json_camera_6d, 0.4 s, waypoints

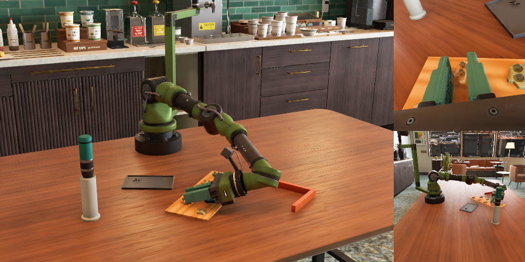R -19 174 1363, -93 25 25, 17 -29 94, 22. Camera 605, 0 -95 -30
{"arm": {"position": [-0.019, 0.174, 1.363], "rotation": [-0.310, -0.923, -0.229, 0.173, -0.292, 0.941], "gripper": 0.022}}

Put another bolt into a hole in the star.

{"arm": {"position": [-0.022, 0.164, 1.362], "rotation": [-0.316, -0.925, -0.210, 0.186, -0.278, 0.942], "gripper": 0.022}}
